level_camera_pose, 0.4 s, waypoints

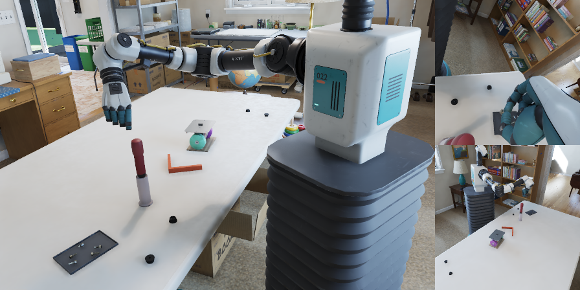R -276 387 941, 0 100 -2, 32 -2 -95, 0, tips 19 38 106, 20 52 108, 7 45 63, -10 43 56, -22 42 51. Base. Camera 682, -2 43 90, 100 4 0
R431597485500600498532498405000t500500500i500500500m500500500r500500500l500500500 B500500500

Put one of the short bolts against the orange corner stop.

R431597486500600498532498405000t500505497i501496497 B416467499
